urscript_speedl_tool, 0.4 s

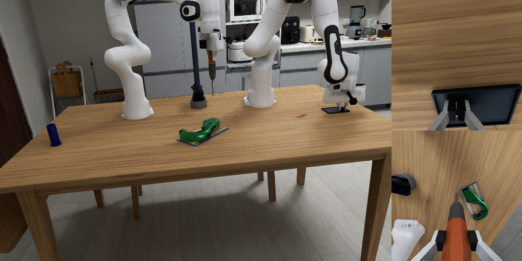R 63 195 1341, 1 100 0, 34 0 -94, 31. L 725 504 1384, -1 100 0, -100 -1 0, 3. Camera 519, -3 38 92, 100 7 0

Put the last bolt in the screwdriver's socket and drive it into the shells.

speedl(in_tool([0.000, 0.000, 0.000, 0.00, 0.00, 0.00]), a=5) # right
rq_move(255) # right
speedl(in_tool([0.000, -0.002, -0.013, 0.00, 0.00, 0.00]), a=5) # left
rq_move(254) # left
